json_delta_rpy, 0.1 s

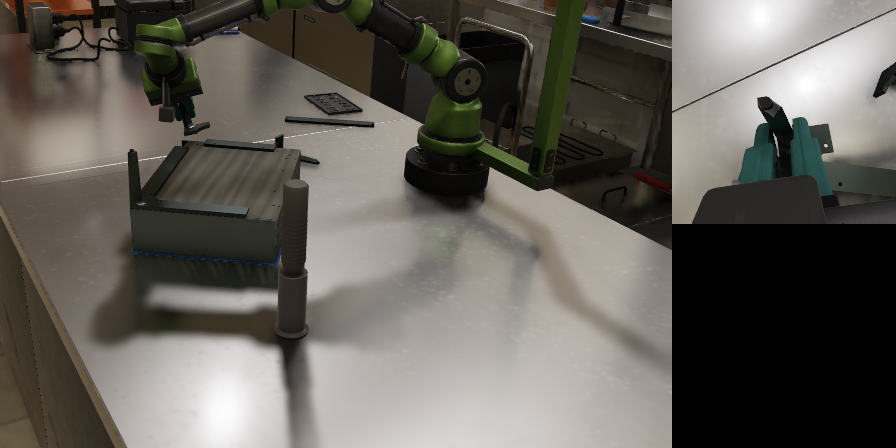R 469 -227 135, -41 -52 -75, -90 36 25, 15. Camera 977 1098 604, -49 -75 -44, -85 52 5

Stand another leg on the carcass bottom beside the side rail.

{"arm": {"position": {"x": 2.6, "y": 3.6, "z": 0.3}, "rotation": {"roll": -2.0, "pitch": -1.8, "yaw": -2.6}, "grip": 0.00}}
